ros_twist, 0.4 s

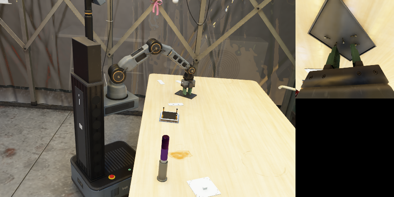R 571 -186 791, 0 1 -100, 97 -26 0, 31. Base. Camera -867 -1565 1613, 56 72 -41, 81 -59 5

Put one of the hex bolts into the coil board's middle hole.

twist: {linear: {x: 0.005, y: 0.002, z: -0.019}, angular: {x: 0.00, y: 0.00, z: 0.28}}
gripper: {position: 0.011}
cmd_vel: {linear: {x: 0.000, y: 0.000}, angular: {z: 0.000}}
